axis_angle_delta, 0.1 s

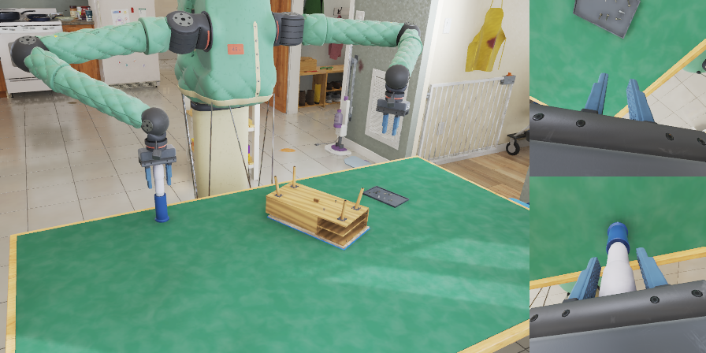R 513 -474 137, 0 0 -100, 0 -100 0, 52. L 614 396 232, 0 0 -100, -89 -45 0, 28. Base. Camera 1829 -773 766, -81 42 -42, 45 89 2

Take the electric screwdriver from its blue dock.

right position: -0.1 0.0 -0.3; rotation: 0.43 -0.90 0.08 0.1
left position: 0.0 0.0 0.0; rotation: -0.99 0.10 0.05 0.1
base: 0.0 0.0 0.0
